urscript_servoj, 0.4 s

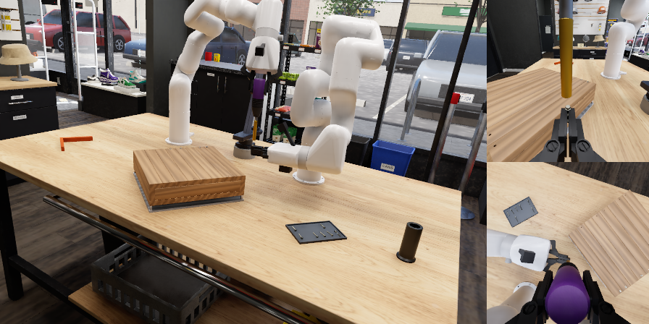R joints 129 19 -69 90 2 66 -136, 301 199 363, 35 14 -93, 33 -94 -1, 36. L joints -67 6 34 160 61 89 15, 302 221 150, 8 -99 -8, -100 -9 0, 2. Camera 1324 738 522, -82 -46 -34, -51 85 9
servoj([2.2546, 0.3262, -1.1992, 1.5794, 0.0431, 1.1532, -2.3677]) # right
rq_move(151) # right
servoj([-1.1646, 0.1110, 0.5922, 2.7940, 1.0643, 1.5573, 0.2567]) # left
rq_move(250) # left

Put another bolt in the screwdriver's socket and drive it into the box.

servoj([2.2744, 0.3120, -1.2060, 1.6096, 0.0267, 1.1327, -2.3545]) # right
rq_move(252) # right
rq_move(254) # left
